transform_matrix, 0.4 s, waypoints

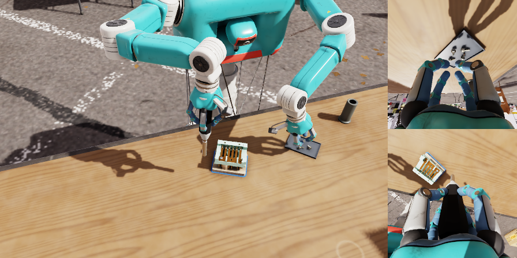R 526 -284 264, 0 1 -100, -49 -87 -1, 27, tips 0 -20 123, 21 0 123, 0 20 122, -19 0 123. L 518 82 65, 4 41 -91, -77 -57 -29, 19, tips 0 16 123, 16 0 123, 0 -16 123, -16 0 123. Base. Camera 1136 -525 922, -65 22 -72, 31 95 1
right matrix: 0.871 -0.491 0.001 0.526 -0.491 -0.871 0.008 -0.284 -0.003 -0.008 -1.000 0.264; gripper: 0.027; thumb: 0.000 -0.020 0.123; index: 0.021 0.000 0.123; middle: 0.000 0.020 0.122; ring: -0.019 0.000 0.123
left matrix: 0.635 -0.772 0.040 0.518 -0.716 -0.568 0.406 0.082 -0.291 -0.286 -0.913 0.065; gripper: 0.019; thumb: 0.000 0.016 0.123; index: 0.016 0.000 0.123; middle: 0.000 -0.016 0.123; ring: -0.016 0.000 0.123
base: 0.000 0.000 0.000

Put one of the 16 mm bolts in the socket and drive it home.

right matrix: 0.871 -0.491 0.002 0.525 -0.491 -0.871 0.008 -0.284 -0.003 -0.008 -1.000 0.265; gripper: 0.012; thumb: 0.001 0.005 0.108; index: -0.014 -0.004 0.099; middle: 0.004 -0.009 0.103; ring: 0.011 -0.005 0.103
left matrix: 0.636 -0.770 0.044 0.517 -0.711 -0.563 0.421 0.085 -0.300 -0.299 -0.906 0.060; thumb: 0.000 0.016 0.124
